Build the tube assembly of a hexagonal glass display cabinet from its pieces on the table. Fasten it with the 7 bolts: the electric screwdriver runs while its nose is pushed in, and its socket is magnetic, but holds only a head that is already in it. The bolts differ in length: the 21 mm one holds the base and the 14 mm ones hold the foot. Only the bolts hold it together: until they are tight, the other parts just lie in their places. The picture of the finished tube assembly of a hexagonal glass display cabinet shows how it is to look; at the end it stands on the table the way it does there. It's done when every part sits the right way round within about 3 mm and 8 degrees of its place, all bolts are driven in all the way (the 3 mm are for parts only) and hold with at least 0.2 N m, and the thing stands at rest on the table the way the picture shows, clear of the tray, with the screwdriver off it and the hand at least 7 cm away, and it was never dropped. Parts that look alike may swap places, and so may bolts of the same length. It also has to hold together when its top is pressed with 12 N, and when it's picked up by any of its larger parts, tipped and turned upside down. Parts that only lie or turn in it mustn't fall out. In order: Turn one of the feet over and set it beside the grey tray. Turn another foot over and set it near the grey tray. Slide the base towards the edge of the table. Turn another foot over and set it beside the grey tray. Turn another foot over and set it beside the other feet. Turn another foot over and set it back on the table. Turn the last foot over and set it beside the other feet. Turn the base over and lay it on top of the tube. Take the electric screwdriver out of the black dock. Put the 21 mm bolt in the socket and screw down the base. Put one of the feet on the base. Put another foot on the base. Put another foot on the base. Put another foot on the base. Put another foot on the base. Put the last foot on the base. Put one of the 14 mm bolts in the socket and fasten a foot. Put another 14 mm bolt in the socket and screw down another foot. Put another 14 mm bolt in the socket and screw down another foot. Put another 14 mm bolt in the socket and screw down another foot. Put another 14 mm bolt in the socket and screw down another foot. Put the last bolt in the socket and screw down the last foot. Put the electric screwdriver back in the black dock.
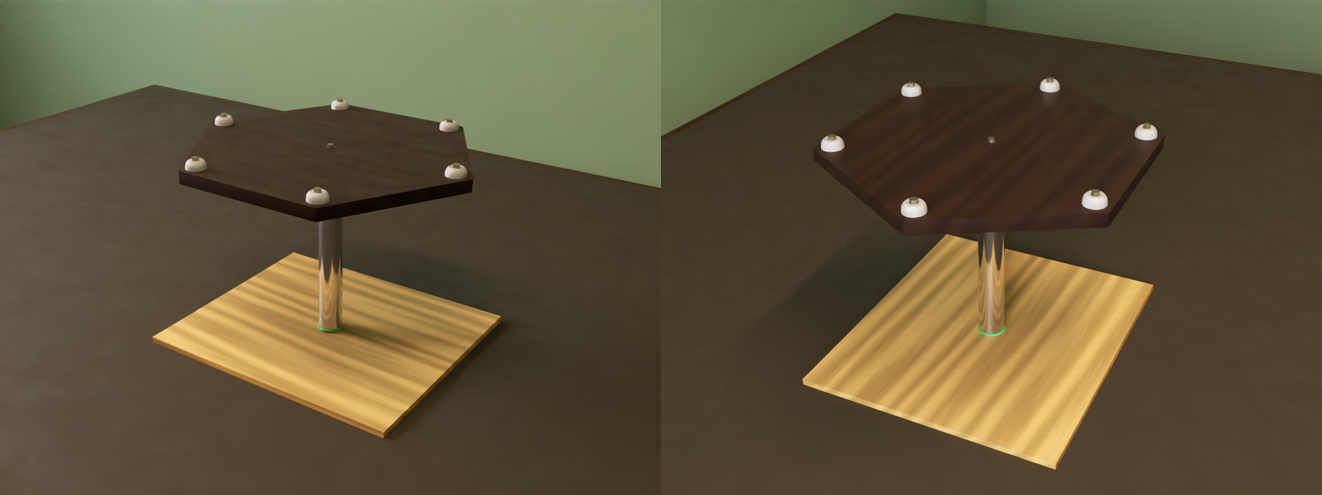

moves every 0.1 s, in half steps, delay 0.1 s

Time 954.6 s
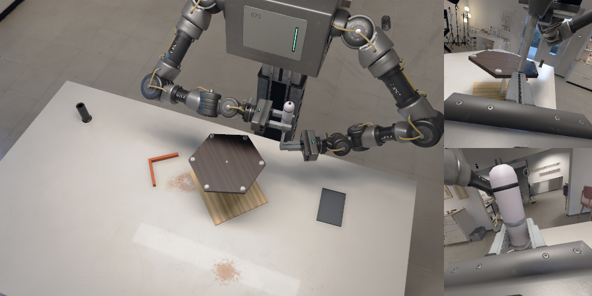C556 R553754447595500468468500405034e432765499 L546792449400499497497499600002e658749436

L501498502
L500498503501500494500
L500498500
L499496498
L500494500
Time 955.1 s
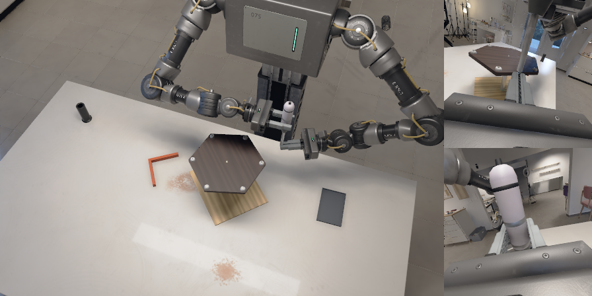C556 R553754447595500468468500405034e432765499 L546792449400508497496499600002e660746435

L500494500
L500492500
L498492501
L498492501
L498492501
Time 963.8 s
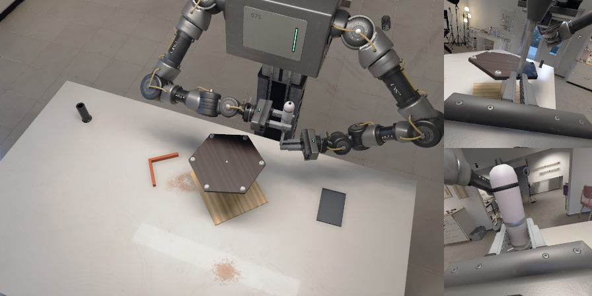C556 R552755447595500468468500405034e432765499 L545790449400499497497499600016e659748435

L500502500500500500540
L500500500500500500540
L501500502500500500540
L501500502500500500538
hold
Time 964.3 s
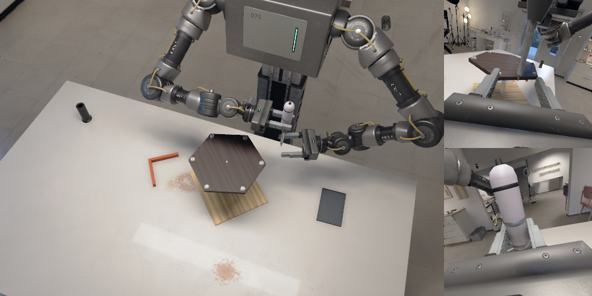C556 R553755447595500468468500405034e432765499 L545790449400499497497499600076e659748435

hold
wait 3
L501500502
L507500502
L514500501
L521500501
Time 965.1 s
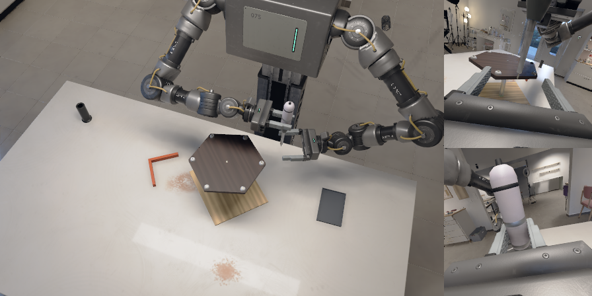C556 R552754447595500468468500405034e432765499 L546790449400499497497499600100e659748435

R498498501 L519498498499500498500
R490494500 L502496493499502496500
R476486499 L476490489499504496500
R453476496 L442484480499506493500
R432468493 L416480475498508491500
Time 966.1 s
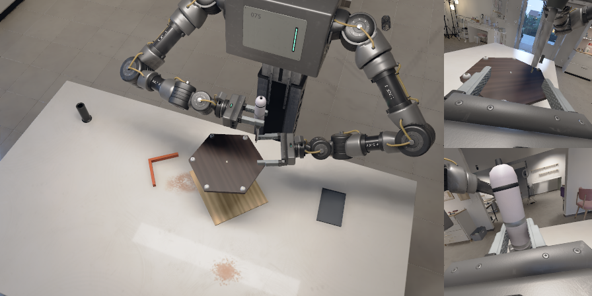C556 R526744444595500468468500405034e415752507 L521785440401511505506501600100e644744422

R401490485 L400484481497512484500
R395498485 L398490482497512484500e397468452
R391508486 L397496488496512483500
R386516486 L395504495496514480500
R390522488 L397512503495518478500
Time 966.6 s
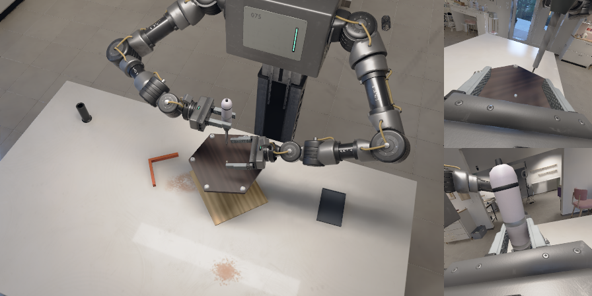C556 R500744441595500468468500405034e402742519 L496782436404524516517503599100e619738411

R396528489 L401524511496520475500
R406534489 L410532519496522475500e374462491
R414540489 L426538526496520475500
R428542491 L446538528495518478500
R449540495 L467530526497514484500
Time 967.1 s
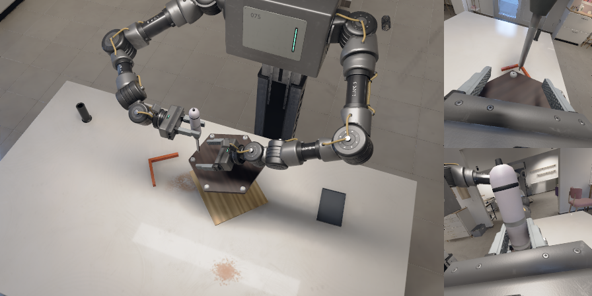C556 R475752438595500468468500405034e398738527 L473790440415544531534501594100e589730407

R472536497 L484520518498508491500
R492530499
R500522500 L503504503499500498500
R503514500
R501508502
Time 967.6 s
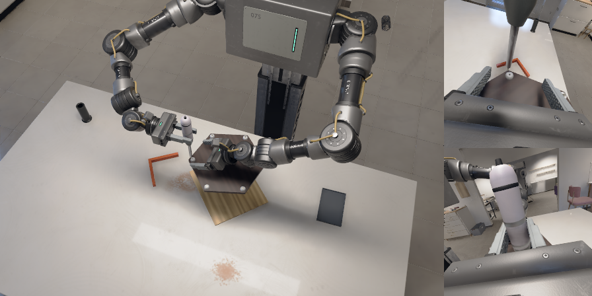C556 R469760438595500468468500405034e398739527 L470794443420549534539500592100e580729409

R501504502
hold
hold
hold
hold
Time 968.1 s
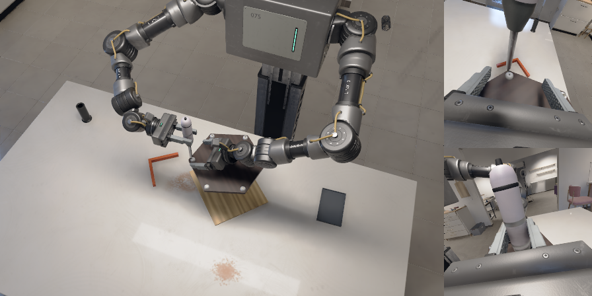C556 R469761438595500468468500405034e399739527 L470794443420549534539500592100e580729409

R500498500
hold
hold
hold
hold
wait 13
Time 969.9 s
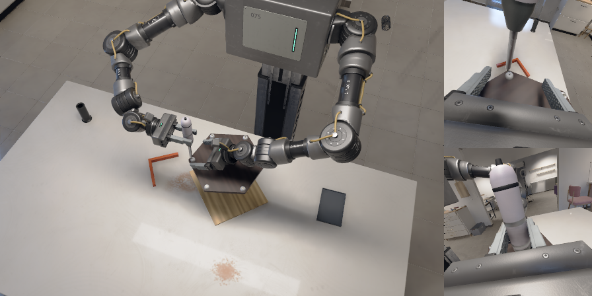C556 R469761438595500468468500405034e399739527 L470794443420549534539500592100e580729409

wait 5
R501498502
R503500503
R504502505
R505504506
hold
R503500503
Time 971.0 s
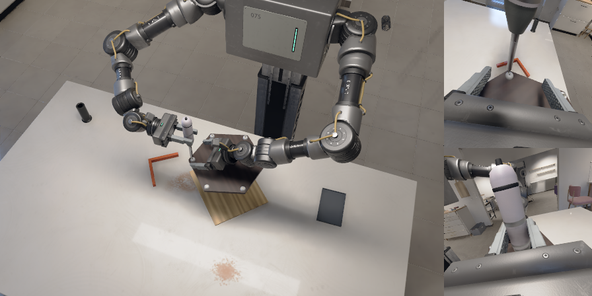C556 R470761438595500468468500405034e399740527 L470794443420549534539500592100e580729409

hold
R501500502
R501502502
hold
R500502500
R500502500
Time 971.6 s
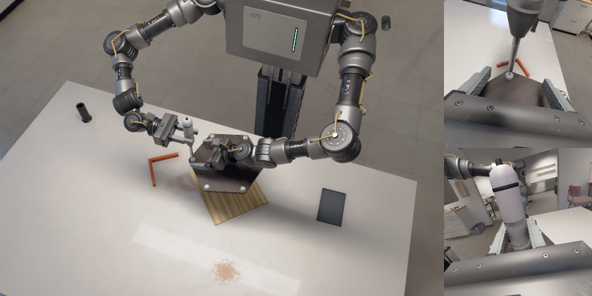C556 R470762439595500468468500405034e399740527 L470794443420549534539500592100e580729409

hold
hold
R500504500
hold
hold
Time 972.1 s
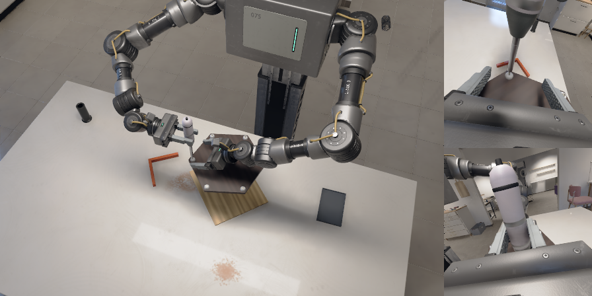C556 R470762439595500468468500405034e399740527 L470794443420549534539500592100e580729409

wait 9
R500500500
R502498499
R502494499
hold
R501496502
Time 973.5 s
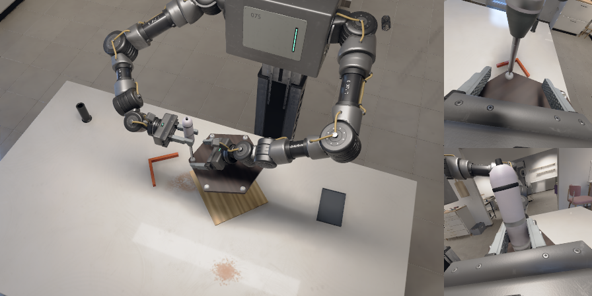C556 R470762439595500468468500405034e399740527 L470794443420549534539500592100e580729409

hold
R500500503
hold
R500502500
R500502500
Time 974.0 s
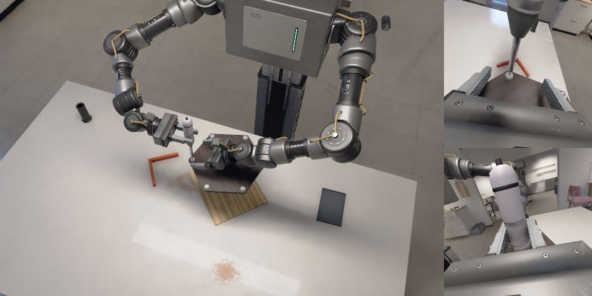C556 R470762439595500468468500405034e399740528 L470794443420549534539500592100e580729409

R501504502
hold
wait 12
R500502500
R500496500
R499492498
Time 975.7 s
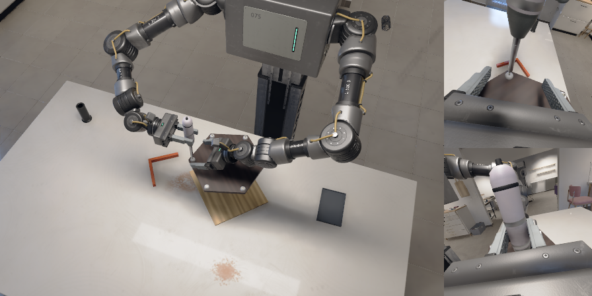C556 R470762439595500468468500405034e399740528 L470794443420549534539500592100e580729409

R501488494
R502488490
R503492495
hold
hold
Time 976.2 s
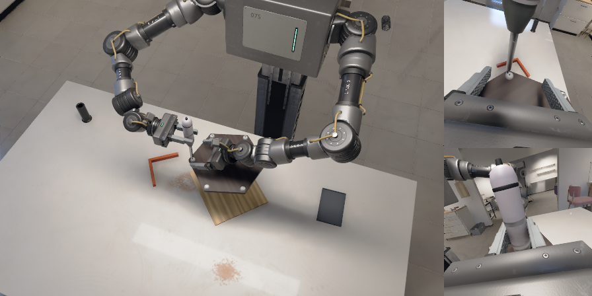C556 R470760438595500468468500405034e399739527 L470794443420549534539500592100e580729409

hold
hold
hold
hold
hold
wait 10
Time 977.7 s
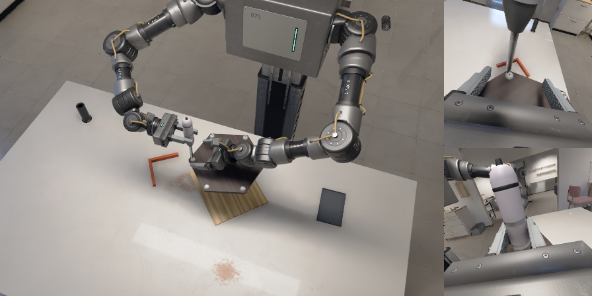C556 R470760438595500468468500405034e399739527 L470794443420549534539500592100e580729409

hold
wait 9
R501500502
R503502503
R502504506
R502502506
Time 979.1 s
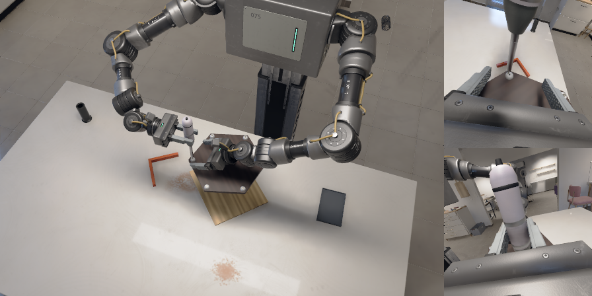C556 R470761438595500468468500405034e399740527 L470794443420549534539500592100e580729409

R501500504
hold
R501500502
R501502502
R500502500
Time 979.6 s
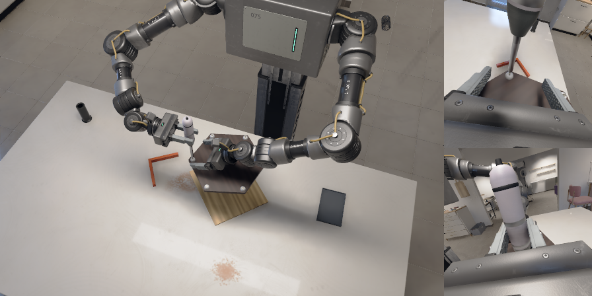C556 R470761439595500468468500405034e399740527 L470794443420549534539500592100e580729409

R500502500
R500502500
hold
hold
R503500500
hold
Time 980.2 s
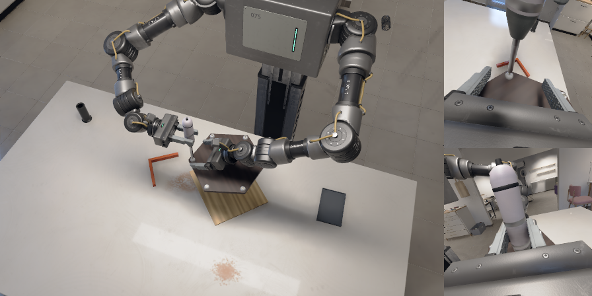C556 R470762439595500468468500405034e399740527 L470794443420549534539500592100e580729409

hold
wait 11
R498500501
R497502503
R498504501
hold
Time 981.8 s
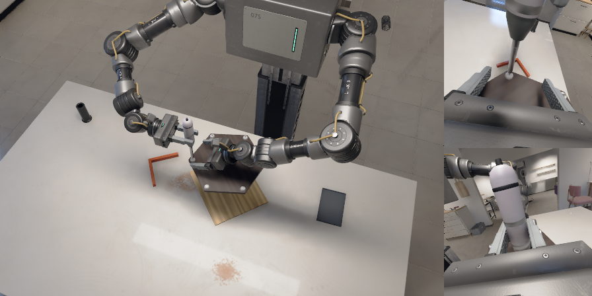C556 R470763439595500468468500405034e399740527 L470794443420549534539500592100e580729409

R500502500
R500502500
hold
R503500500
hold
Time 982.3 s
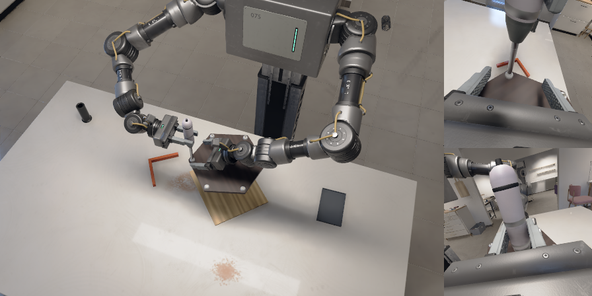C556 R470764439595500468468500405034e399741527 L470794443420549534539500592100e580729409

R501500502
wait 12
R500500500
R500502500
hold
hold
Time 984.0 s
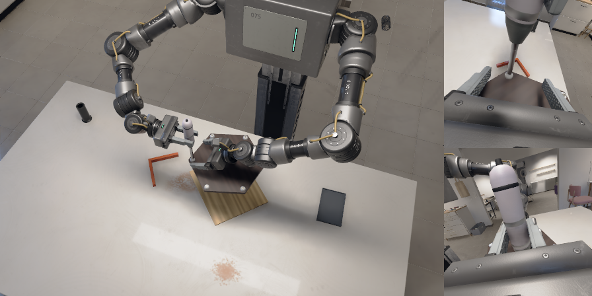C556 R470764439595500468468500405034e399741527 L470794443420549534539500592100e580729409

hold
hold
hold
hold
hold
hold
hold
hold
hold
hold
hold
hold
hold
R500500500
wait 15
R500502500
R501504502
R501506502
hold
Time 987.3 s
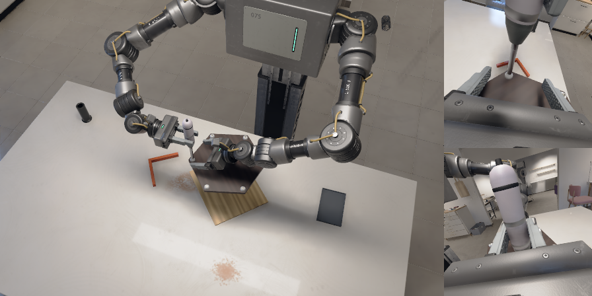C556 R470764439595500468468500405034e399741527 L470794443420549534539500592100e580729409

R500506500
hold
hold
R500506500
hold
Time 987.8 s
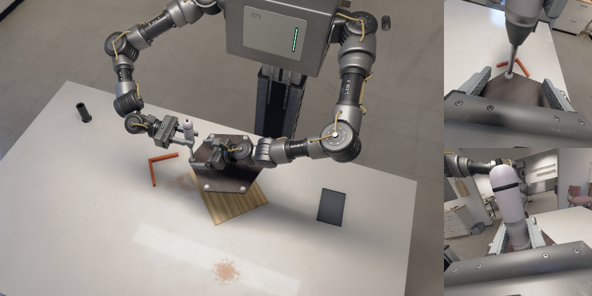C556 R470765439595500468468500405034e399741527 L470794443420549534539500592100e580729409

hold
R500506500
hold
hold
R500506500
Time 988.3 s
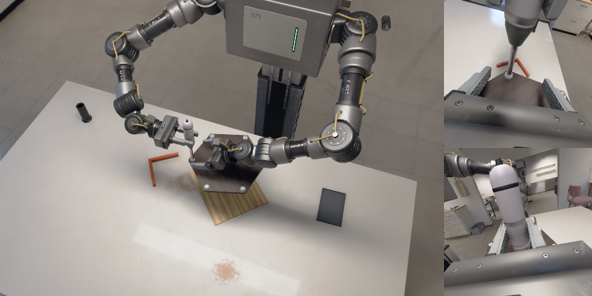C556 R470765439595500468468500405034e399741527 L470793443420549534539500592100e580729409

hold
hold
hold
hold
hold
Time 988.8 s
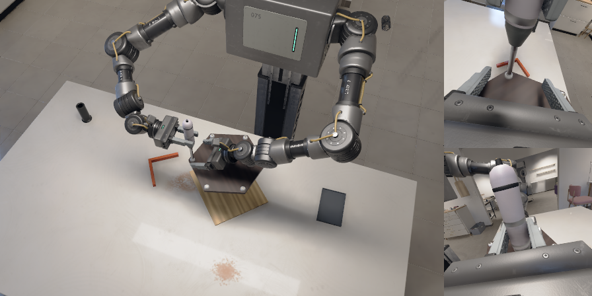C556 R470765439595500468468500405034e399741527 L470793443420549534539500592100e580729409

R500506500
hold
hold
R500508500
hold
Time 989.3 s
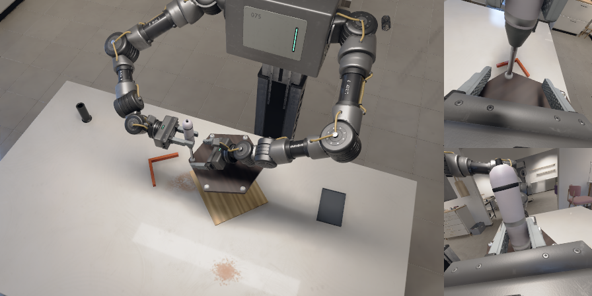C556 R470765439595500468468500405034e400741527 L470793443420549534539500592100e580729409

hold
hold
hold
hold
R500508500
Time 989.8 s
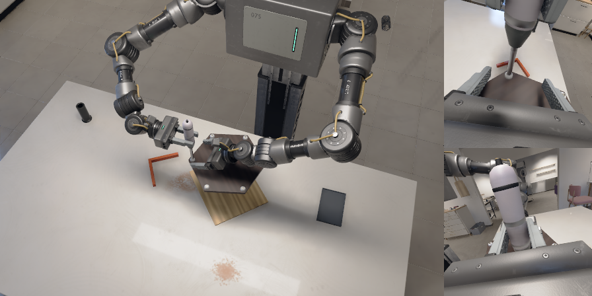C556 R470766439595500468468500405034e400741527 L470793443420549534539500592100e580729409

hold
hold
hold
hold
hold
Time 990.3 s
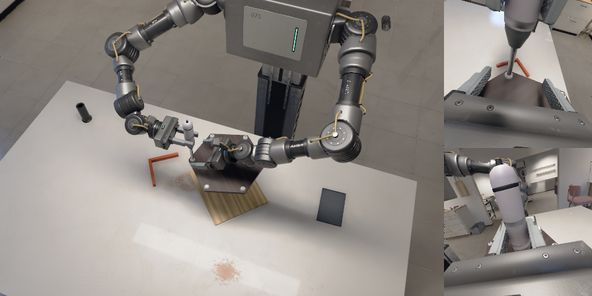C556 R470766439595500468468500405034e400741527 L470793443420549534539500592100e580729409

R500508500
hold
hold
hold
hold
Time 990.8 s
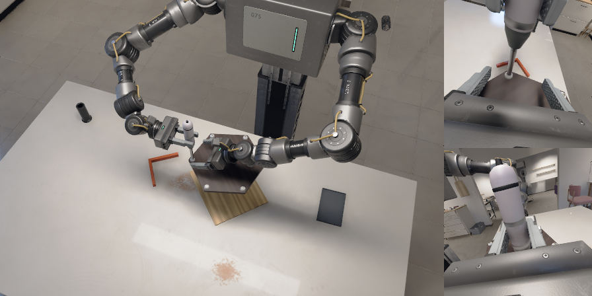C556 R470766439595500468468500405034e400741527 L470793443420549534539500592100e580729409

hold
hold
R502508499
hold
hold
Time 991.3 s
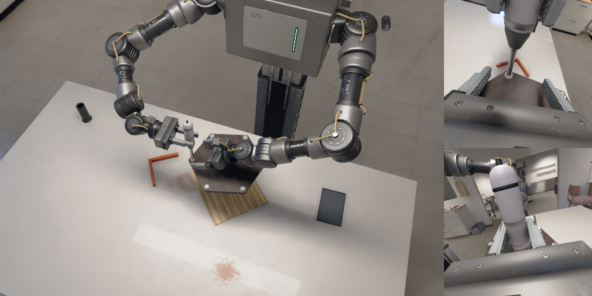C556 R470766439595500468468500405034e400742527 L470793443420549534539500592100e580729409

hold
hold
R501506502
hold
hold
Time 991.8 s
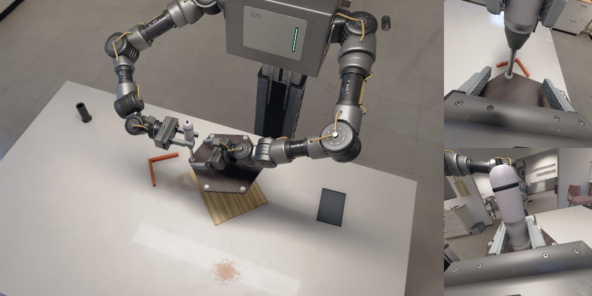C556 R470766439595500468468500405034e400741527 L470793443420549534539500592100e580729409

hold
hold
hold
R502508499
hold
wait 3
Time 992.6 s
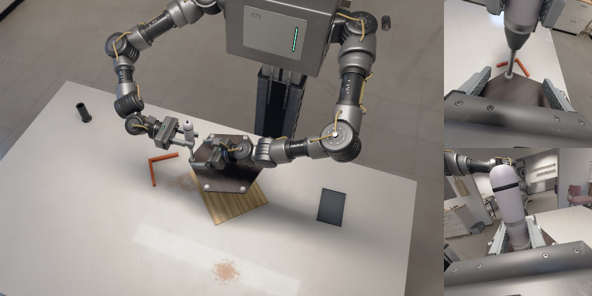C556 R470766439595500468468500405034e400741527 L470793443420549534539500592100e580729409

hold
hold
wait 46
L502498499
R500506500 L511496494
R500504500 L524490488500500500510
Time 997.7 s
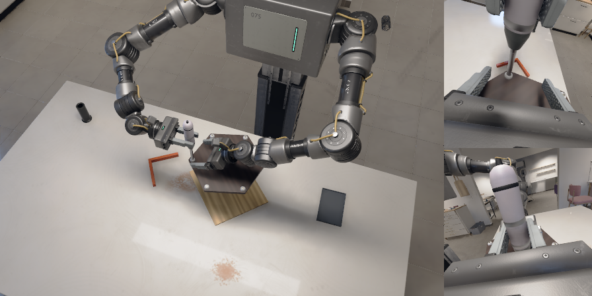C556 R470766439595500468468500405034e400741527 L470793443420549534539500592100e580729409

R502502499500498500500 L541486480
R502500499 L551480471
R503498500500496500500 L552472456500496500500
R501496502500494500500 L538466441501492502500
R501492502500494500500 L507464425501486504500
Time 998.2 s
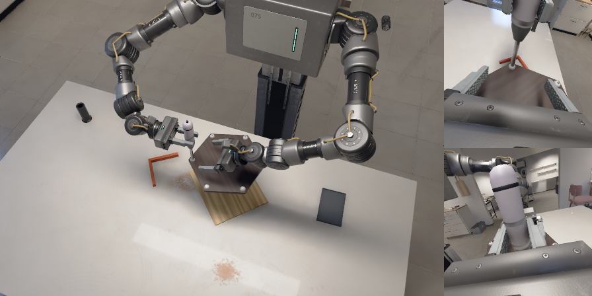C556 R470766439595500470470500405034e400741526 L479789437419549533538500593110e591724406

R498488501500494500500 L479466417499482506500
R497476500 L461466411499478506500e489486499
R492464493500500500500 L454464408499476506500
R485462481500506500500 L450462407501476507500
R475466466500512500500 L451464401499476508500
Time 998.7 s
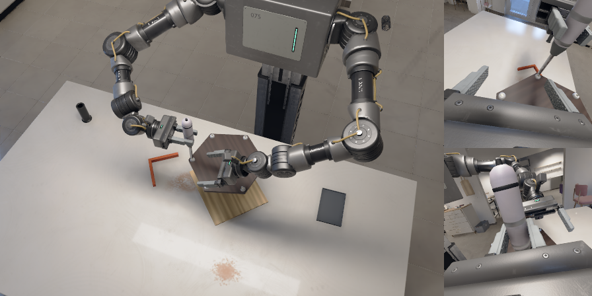C556 R470762438596500473473500404034e399738524 L475780416413545520523501597110e593720404

R460474445499518498500 L450466399499476508500
R448482426499524498500 L449466402499476508500
R434492415500530500500 L448464401500476510500
R424498409500534500500 L450464399500474510500
R419500406500538500500 L450462399500474510500
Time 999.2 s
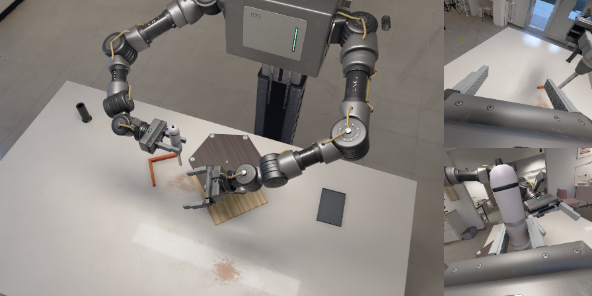C556 R459756424591500458458500409034e400738521 L462771392408539502503502600110e583721406

R421500405500540500500 L450462407500476510500
R422502409500540500500 L455468416499478508500
R423504418498540501500 L463476432501482507500
R420508423498542501500 L474482449499486506500
R417512426500546500500 L484486467500490503500
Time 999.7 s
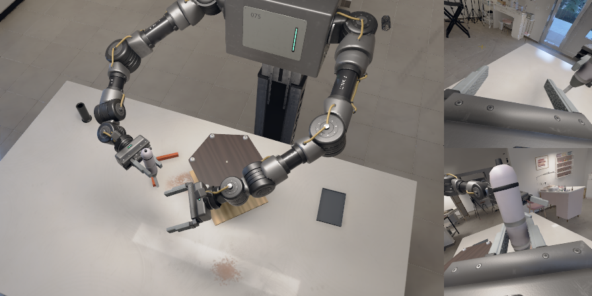C556 R441757403575500434434500425034e403740515 L451764371406532486485501599110e569722411

R414520428500550500500 L493492485500494503500
R408528430500554500500
R403540437500560500500
R403548450500562500500
R406558466500564500500
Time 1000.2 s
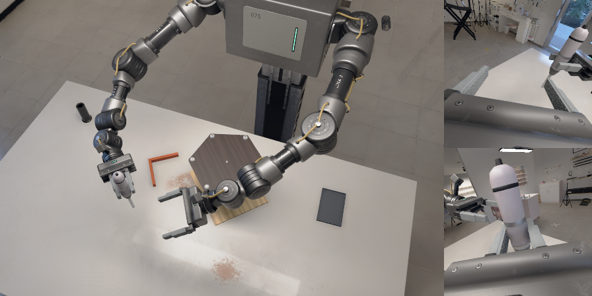C556 R417763384537500407407500463034e409746510 L448761365407530481480500598110e564723413

R410560480500564500500
R423558490500558500500
R438552499500548500500
R456540502501536502500
R473530504501526502500
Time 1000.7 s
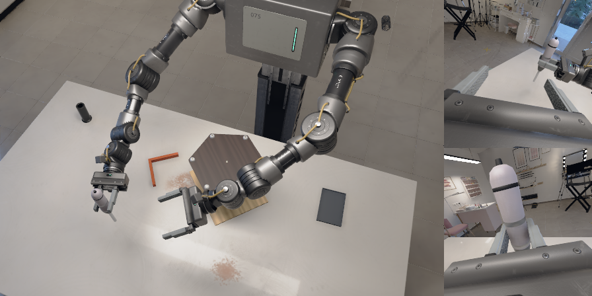C556 R396778378489500401401501511034e419758506 L448761365407530481480500598110e564723413

R487514503
R497504503
hold
hold
hold
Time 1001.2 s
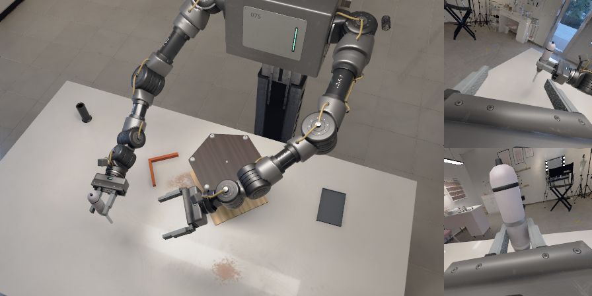C556 R392782379478501402402500522034e423761504 L448762365407530481480500598110e564723413

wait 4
R500498503 L498498501 B500500497
R489498512500502500500 L488498507500502500500 B500500488
R471498531500506500500 L469498520500506500500 B500500476
R450498553500508500500 L449500536499508498500 B500500464
R443498566497510500500 L435500547499510498500 B500500453
